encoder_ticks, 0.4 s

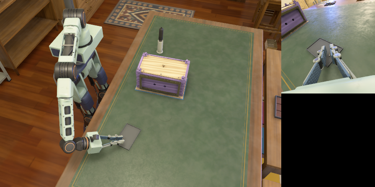R joints 70 92 -2 47 60 84 37, 421 -417 811, 70 58 -42, 64 -77 0, 14. Torso joints 449. Base. Camera 738 -1001 2000, -20 60 -77, 95 31 -1
2849,3100,2026,2585,2734,3006,2469,14,449,0,0,2048

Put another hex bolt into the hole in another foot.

2861,3172,2038,2487,2738,3046,2489,14,450,0,0,2048
